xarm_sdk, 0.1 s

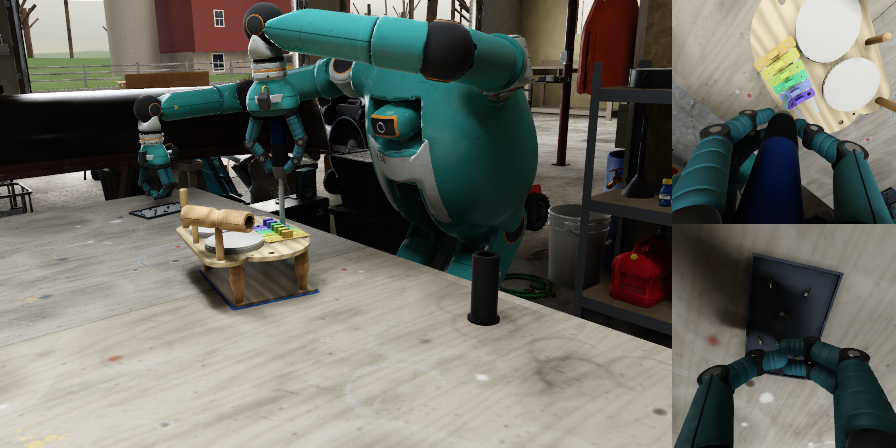R 519 -514 37, 0 0 -100, -41 91 -1, 0, tips 0 -5 128, 12 4 129, -12 4 130. L 533 111 205, -5 2 -100, 69 -72 -4, 17, tips 0 18 145, 12 -18 146, -12 -16 147. Base. Camera 1105 1008 383, -59 -76 -26, -79 62 -3
right.set_servo_cartesian([518.6, -514.2, 36.7, -179.7, 0.1, -155.9])
right.set_gripper_position(0)
right.move_thumb(0.0, -5.1, 128.0)
right.move_index(11.5, 3.6, 129.4)
right.move_middle(-11.5, 4.4, 129.7)
left.set_servo_cartesian([532.9, 111.1, 205.4, -177.4, 1.4, 43.8])
left.set_gripper_position(115)
left.move_thumb(0.0, 17.6, 144.7)
left.move_index(11.5, -17.6, 145.8)
left.move_middle(-11.5, -15.6, 146.8)
base.move(0.0, 0.0, 0.0)

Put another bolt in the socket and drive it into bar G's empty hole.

right.set_servo_cartesian([518.4, -514.3, 36.8, -179.7, 0.0, -155.7])
right.move_thumb(0.0, -4.5, 127.6)
right.move_index(11.5, 3.5, 129.0)
right.move_middle(-11.5, 4.3, 128.6)
left.set_servo_cartesian([532.5, 111.2, 206.3, -177.3, 1.4, 43.8])
left.set_gripper_position(14)
left.move_thumb(0.0, -7.4, 131.8)
left.move_index(11.5, 8.4, 133.7)
left.move_middle(-11.5, 2.2, 139.5)
base.move(0.0, 0.2, 0.0)
